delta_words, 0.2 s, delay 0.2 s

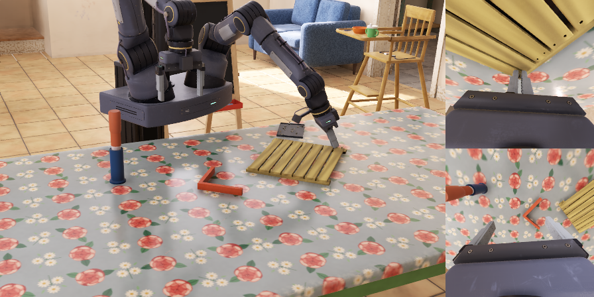R -109 424 1537, 0 100 0, 87 0 49, 110. L 391 652 1782, 43 90 5, -14 1 99, 6. Base. Camera 1446, 1 36 93, 100 -2 0

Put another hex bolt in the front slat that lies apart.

R right 0 open 1 L down 5 away 1 tipaway 0 close 6 B500500500
